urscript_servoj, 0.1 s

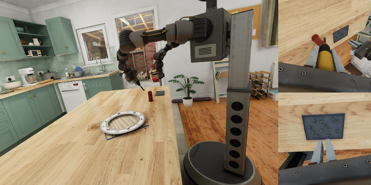R joints 91 8 -124 80 -57 7 -56, 554 -113 98, 0 0 -100, 64 -77 0, 9. L joints 93 32 -114 74 -46 37 -39, 603 195 202, -10 -56 -82, 3 -83 56, 30. Torso joints 792. Base. Camera -186 1061 440, 65 -71 -28, -76 -63 -15
servoj([1.5886, 0.1311, -2.1675, 1.3954, -0.9889, 0.1221, -0.9694]) # right
rq_move(235) # right
servoj([1.6204, 0.5646, -1.9888, 1.2887, -0.8092, 0.6379, -0.6736]) # left
rq_move(185) # left
set_torso([0.792])
set_base([0.000, 0.000, 0.0000])

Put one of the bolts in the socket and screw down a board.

servoj([1.5235, 0.1124, -2.1652, 1.2357, -0.9993, 0.1603, -0.8986]) # right
rq_move(233) # right
servoj([1.6211, 0.5645, -1.9886, 1.2878, -0.8095, 0.6399, -0.6738]) # left
rq_move(252) # left
set_base([0.000, 0.000, -0.0001])
